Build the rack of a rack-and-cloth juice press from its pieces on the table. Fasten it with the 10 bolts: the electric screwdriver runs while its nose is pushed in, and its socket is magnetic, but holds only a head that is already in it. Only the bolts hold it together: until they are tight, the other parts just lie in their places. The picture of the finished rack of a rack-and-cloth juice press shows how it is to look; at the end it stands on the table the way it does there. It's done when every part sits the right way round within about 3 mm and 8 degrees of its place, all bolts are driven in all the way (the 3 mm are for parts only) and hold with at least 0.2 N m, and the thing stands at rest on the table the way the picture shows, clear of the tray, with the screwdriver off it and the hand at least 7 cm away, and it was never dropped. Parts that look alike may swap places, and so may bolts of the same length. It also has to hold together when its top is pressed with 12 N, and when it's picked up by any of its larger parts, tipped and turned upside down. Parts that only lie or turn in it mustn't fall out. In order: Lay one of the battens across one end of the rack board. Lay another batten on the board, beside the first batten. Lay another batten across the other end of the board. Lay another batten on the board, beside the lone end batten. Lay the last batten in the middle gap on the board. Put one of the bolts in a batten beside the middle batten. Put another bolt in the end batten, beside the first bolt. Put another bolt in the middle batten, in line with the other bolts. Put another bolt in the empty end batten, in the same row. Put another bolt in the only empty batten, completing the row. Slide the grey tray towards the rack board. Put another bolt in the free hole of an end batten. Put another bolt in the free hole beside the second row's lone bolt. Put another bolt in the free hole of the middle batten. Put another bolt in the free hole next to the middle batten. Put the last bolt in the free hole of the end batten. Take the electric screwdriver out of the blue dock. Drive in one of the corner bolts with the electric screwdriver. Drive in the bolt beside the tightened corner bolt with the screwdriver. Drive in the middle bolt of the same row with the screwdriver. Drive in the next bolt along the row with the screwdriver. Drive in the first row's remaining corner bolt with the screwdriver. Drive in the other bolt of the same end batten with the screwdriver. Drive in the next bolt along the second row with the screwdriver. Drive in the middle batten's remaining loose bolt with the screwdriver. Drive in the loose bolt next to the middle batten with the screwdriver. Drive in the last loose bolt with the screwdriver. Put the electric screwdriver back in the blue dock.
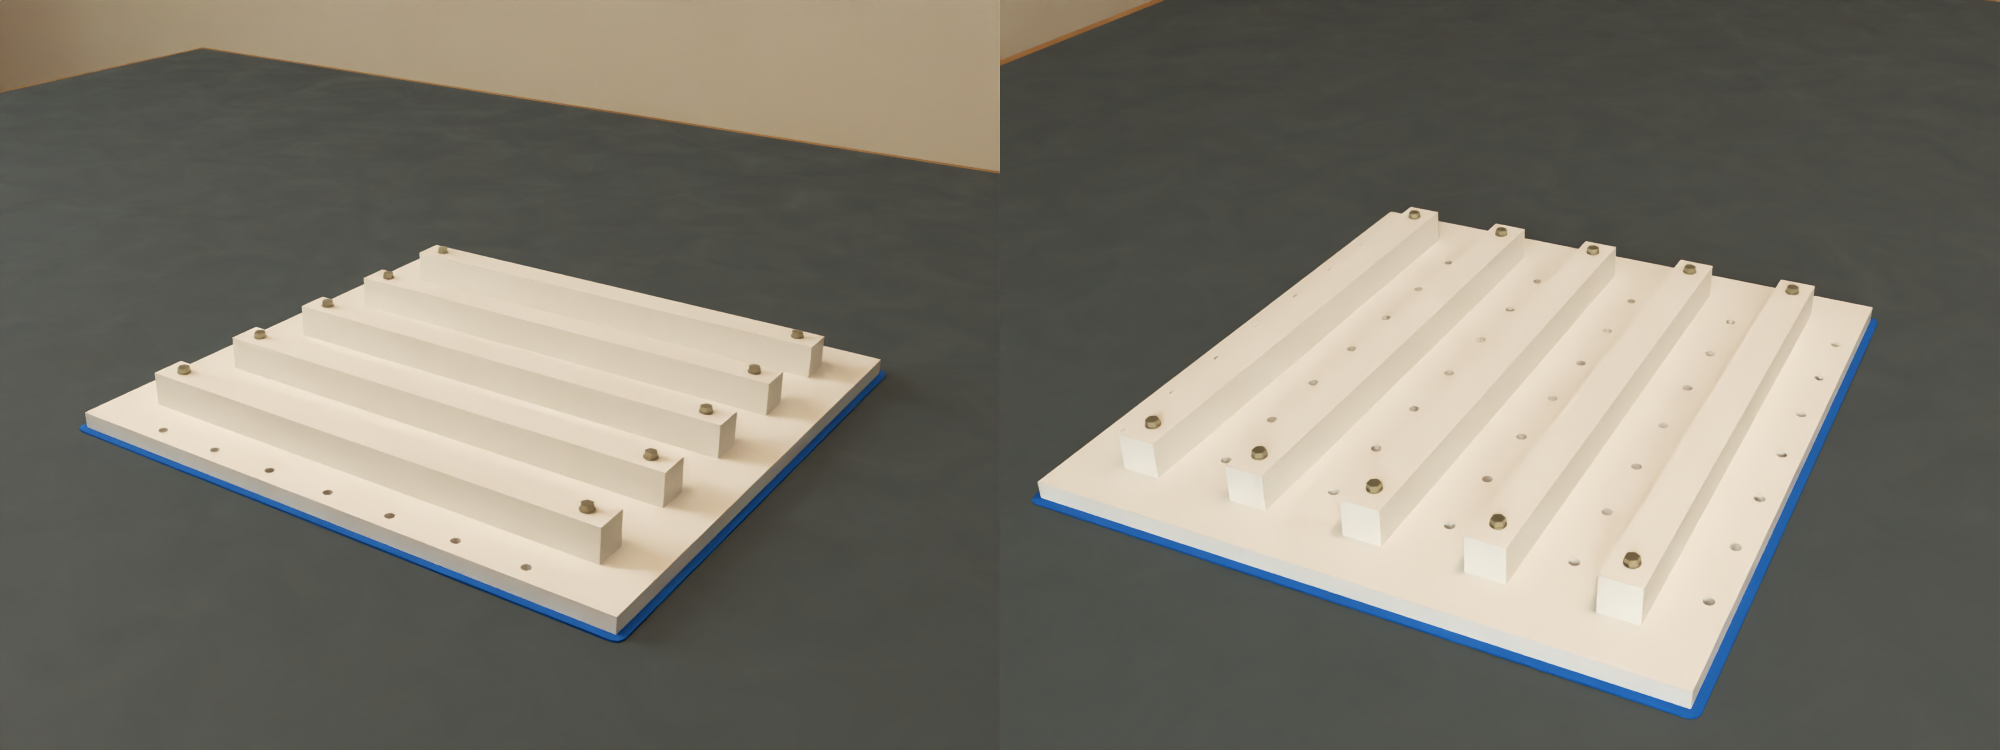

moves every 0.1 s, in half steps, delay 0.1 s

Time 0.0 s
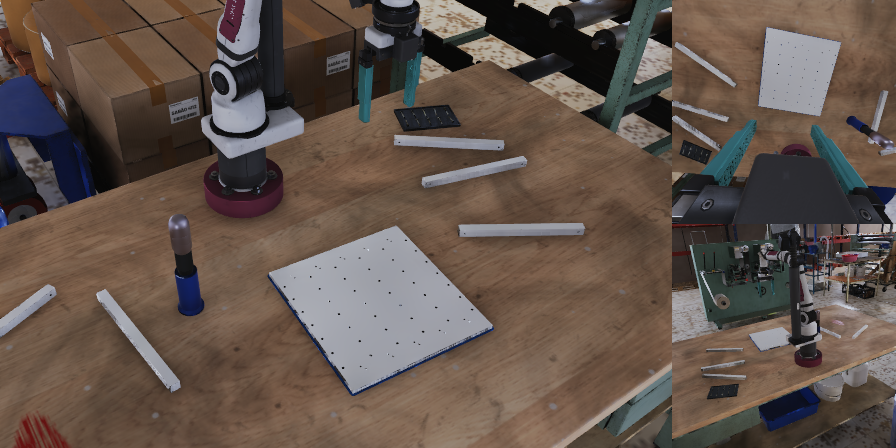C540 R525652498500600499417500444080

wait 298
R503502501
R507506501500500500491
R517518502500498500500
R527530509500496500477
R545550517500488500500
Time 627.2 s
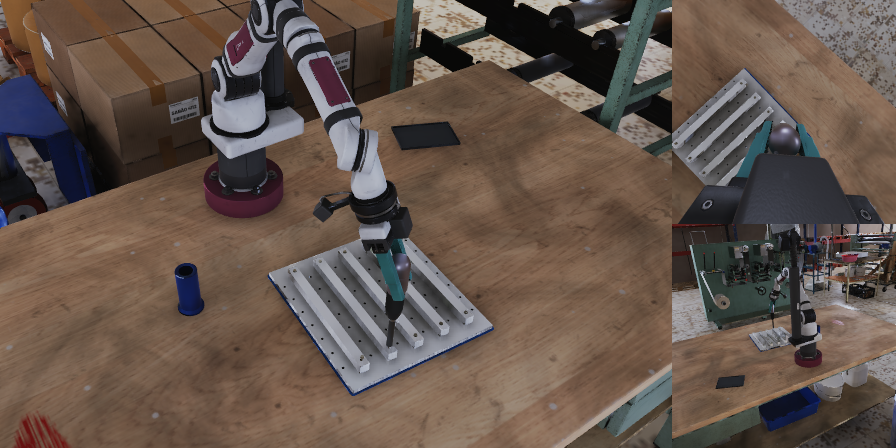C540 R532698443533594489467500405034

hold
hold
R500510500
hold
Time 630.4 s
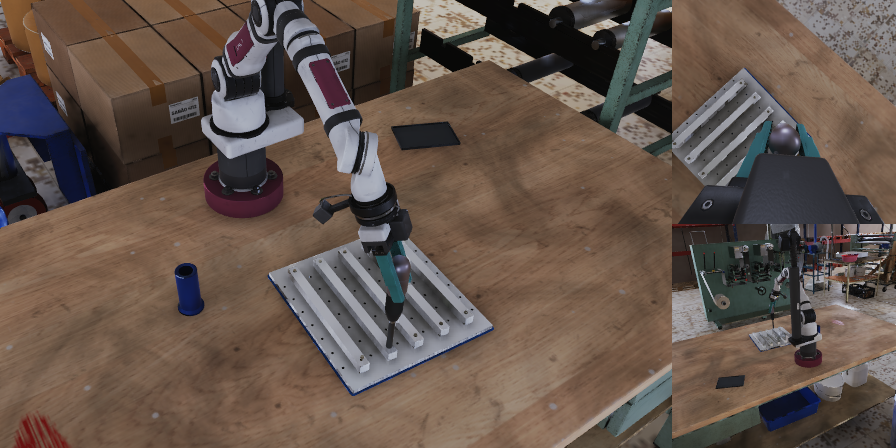C540 R532699443533594489467500405034

hold
R500508500
hold
hold
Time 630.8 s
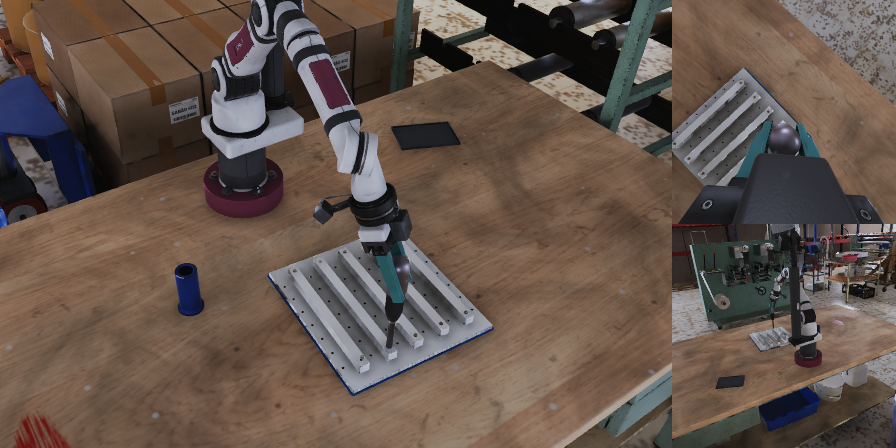C540 R532699443533594489467500405034

hold
R500508500
hold
hold
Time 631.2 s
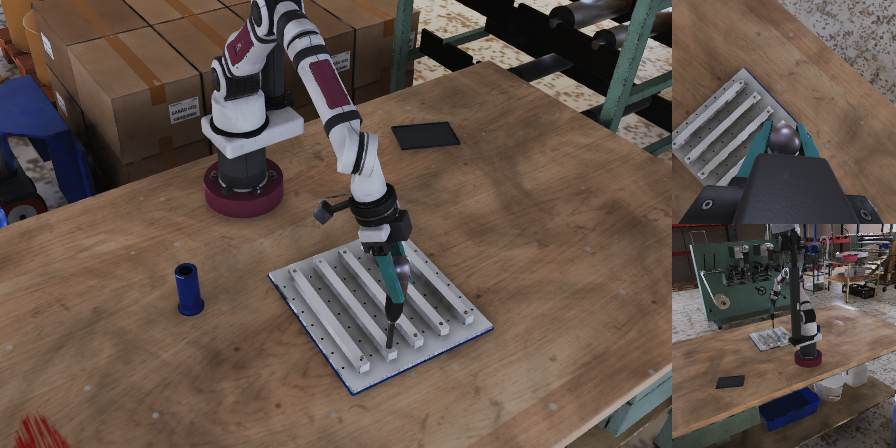C540 R532699443533594489467500405034

R500508500
hold
hold
R500508500
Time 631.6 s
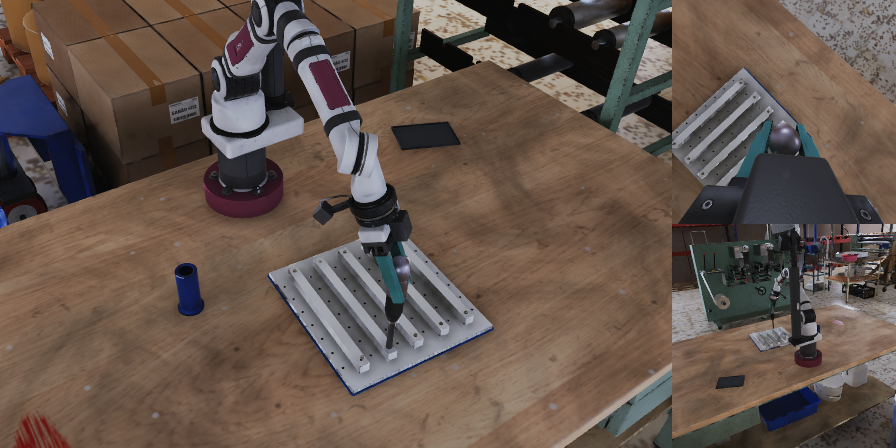C540 R532699443533594489467500405034

hold
hold
R500508500
hold
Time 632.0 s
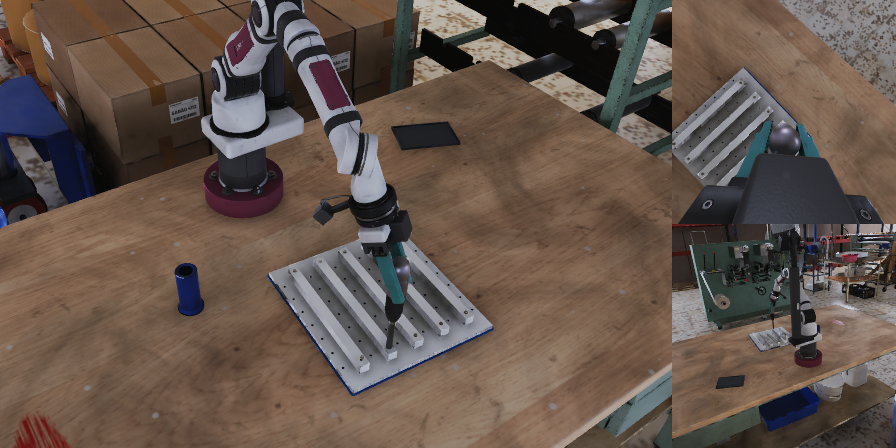C540 R532699443533594489467500405034

hold
R500508500
hold
hold
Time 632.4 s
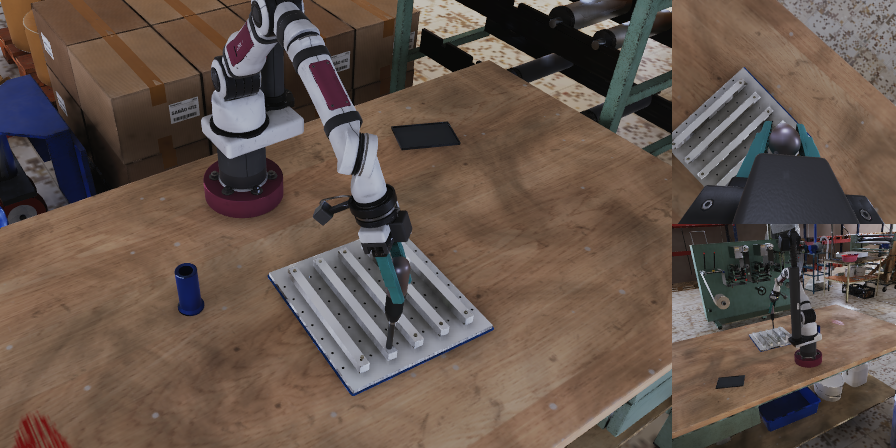C540 R532699443533594489467500405034

R500508500
hold
hold
hold
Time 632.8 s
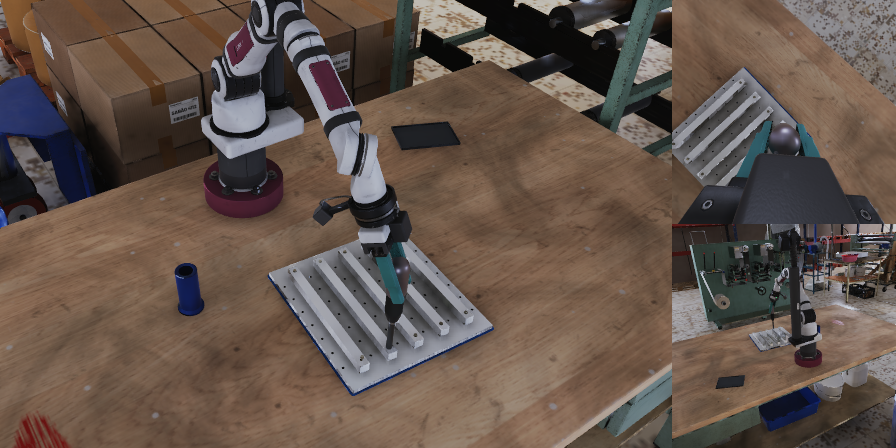C540 R532699443533594489467500405034

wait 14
R500504500
R500498500
R500488500
R497476499
R487458493
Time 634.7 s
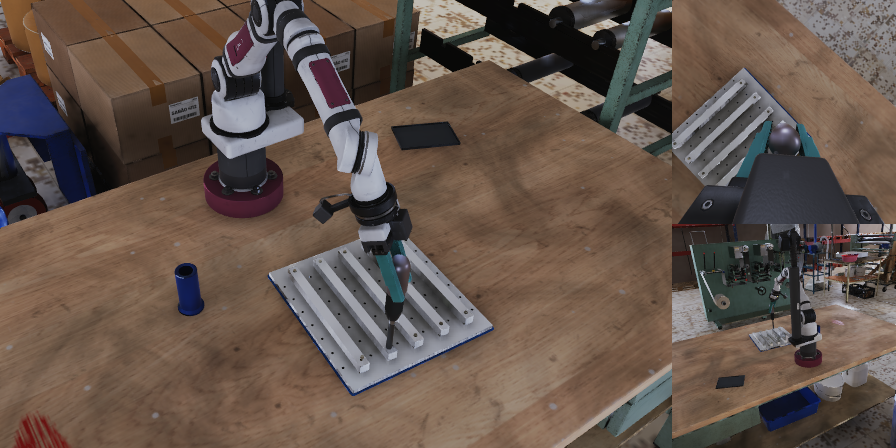C540 R532698443533594489467500405034

R474456484
R457472473
R449490470
R458498475
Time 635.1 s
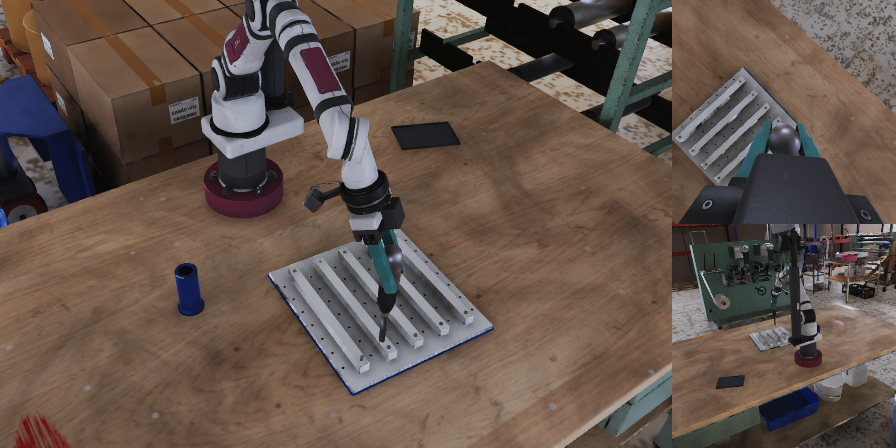C540 R527691440532594489467500405034

R472500485
R486502491
R494500497
hold
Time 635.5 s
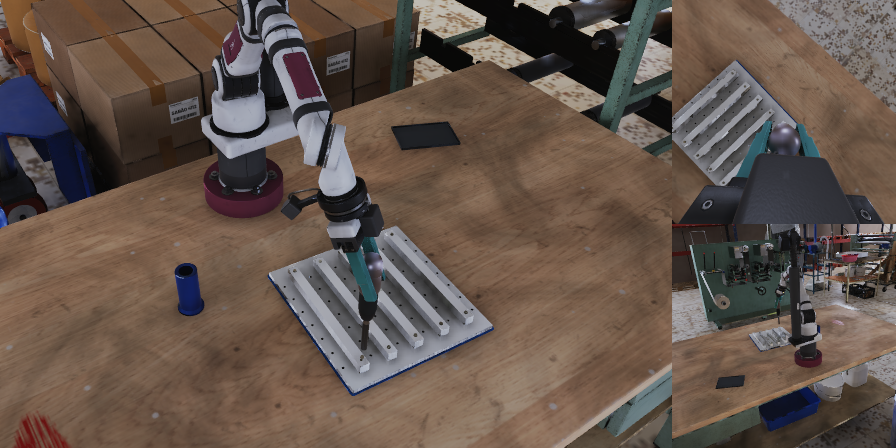C540 R521692436533594489467500405034

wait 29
R500500500
R500506500
R500512500
R500514500
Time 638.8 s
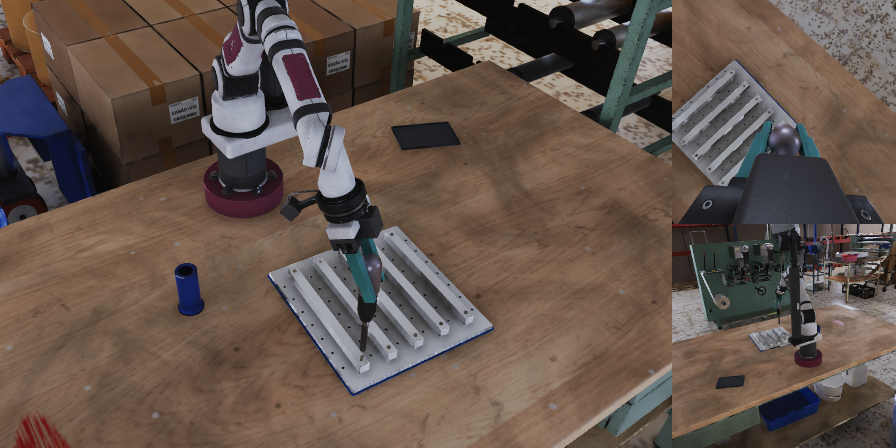C540 R521692436532594489467500405034

R500514500
R498512501
R498508501
R500506500
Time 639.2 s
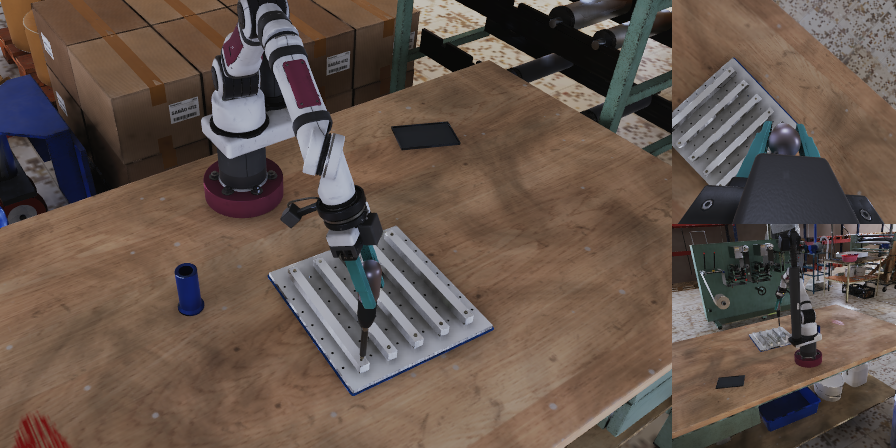C540 R521695436532594489467500405034

R500504500
R500502500
hold
hold
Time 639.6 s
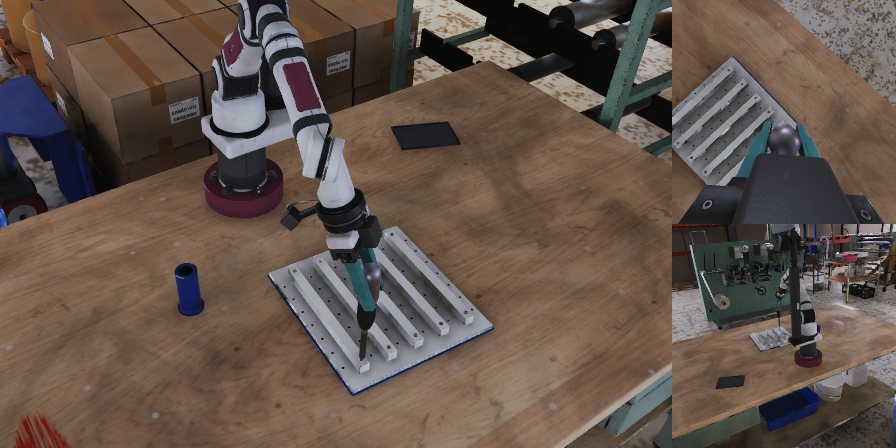C540 R521696436532594489467500405034

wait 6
R500502500
hold
R498504501
R498506501
R497508499
R500510500
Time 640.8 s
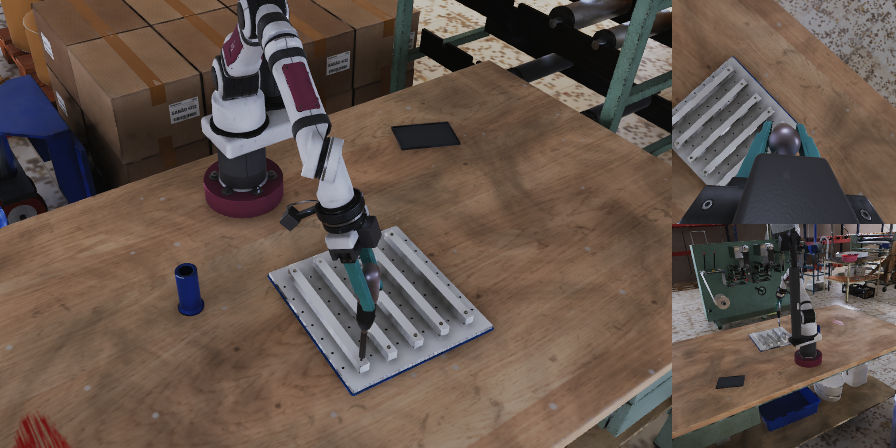C540 R521697436533594488467500405034

R500510500
R500510500
R500510500
R500510500
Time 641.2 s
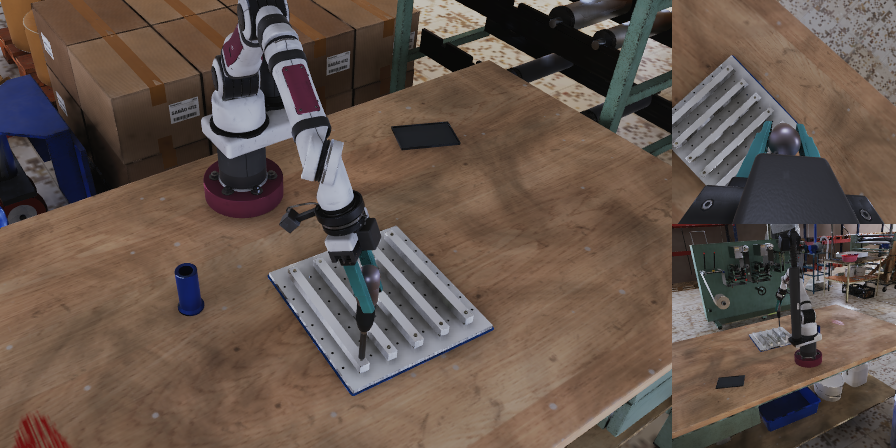C540 R521698436533594489467500405034

hold
hold
R500508500
hold
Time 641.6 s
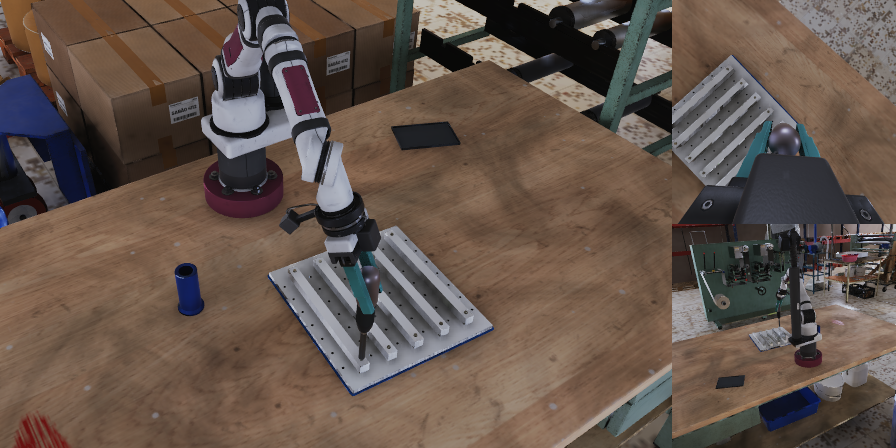C540 R521698436533594489467500405034

hold
hold
R500508500
hold
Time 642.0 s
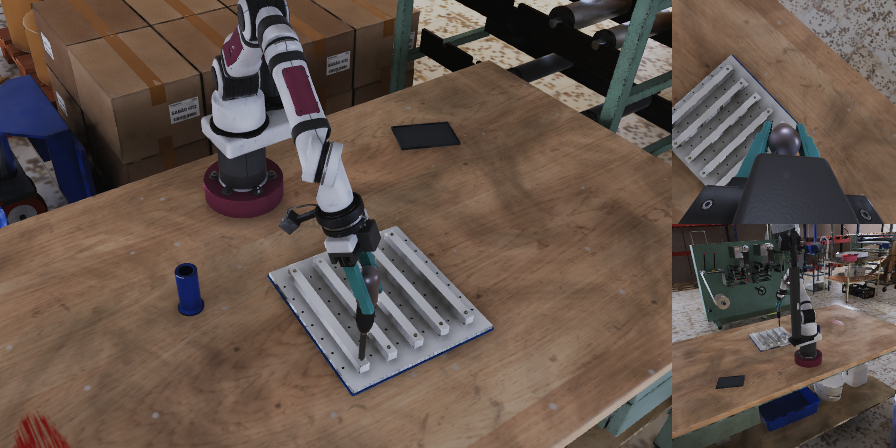C540 R520698436533594489467500405034

hold
hold
hold
hold
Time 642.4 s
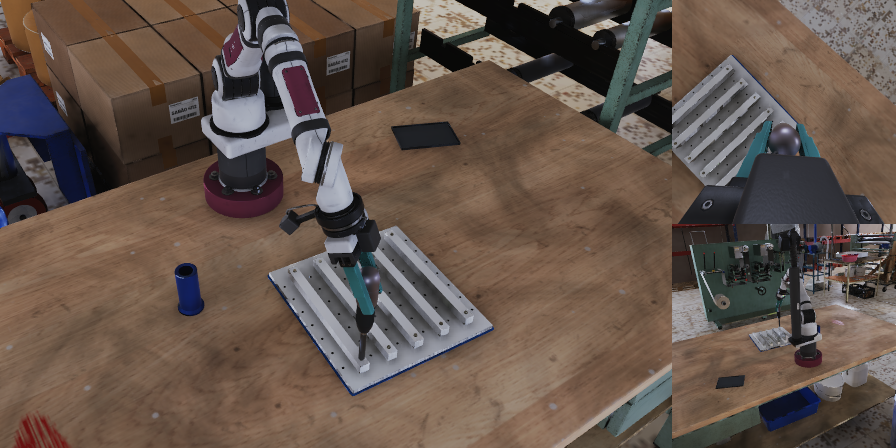C540 R520698436533594489467500405034

hold
hold
hold
hold
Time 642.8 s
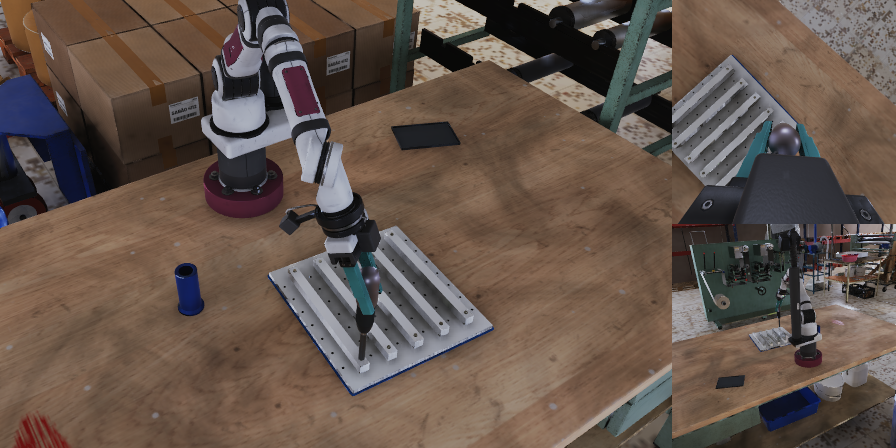C540 R520698436533594489467500405034

hold
hold
R500508500
hold
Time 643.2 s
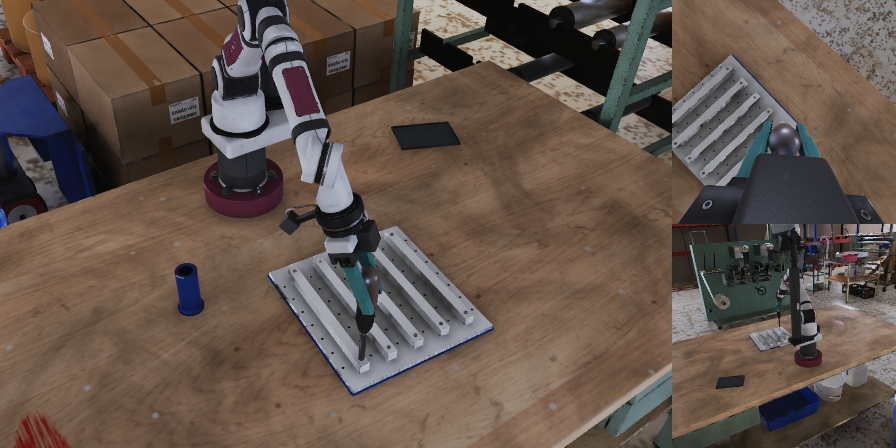C540 R520698436533594489467500405034

hold
hold
hold
hold
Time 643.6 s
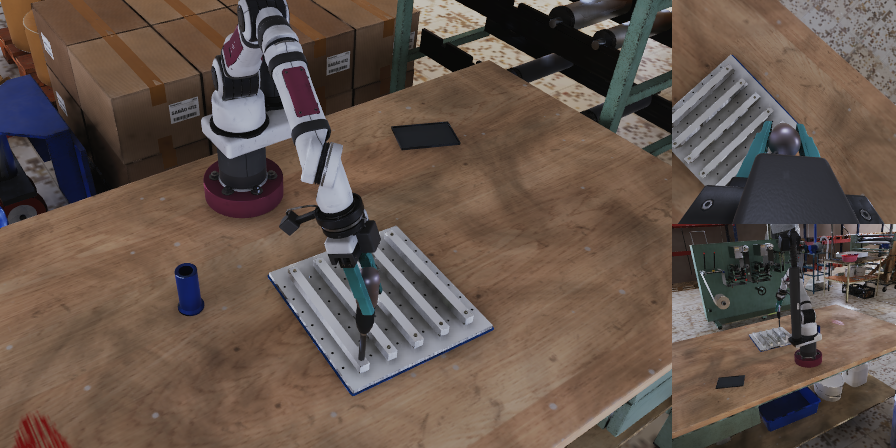C540 R520698436533594489467500405034

R501508502
hold
hold
hold
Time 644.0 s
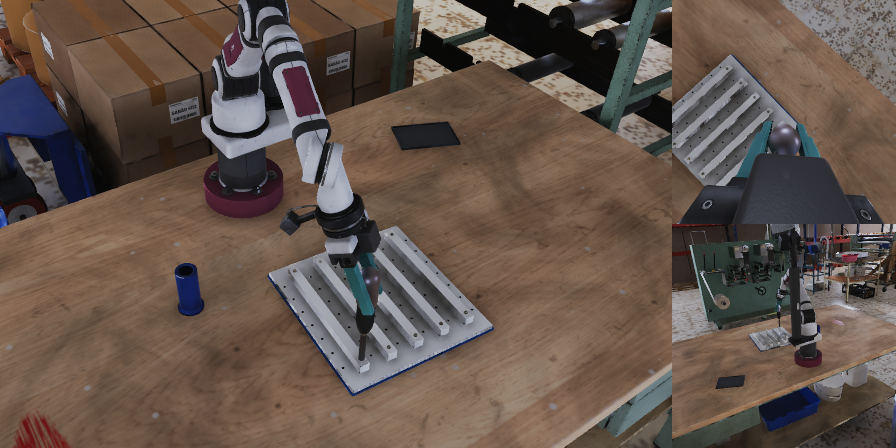C540 R521699436532594488467500405034

hold
R500508500
hold
hold
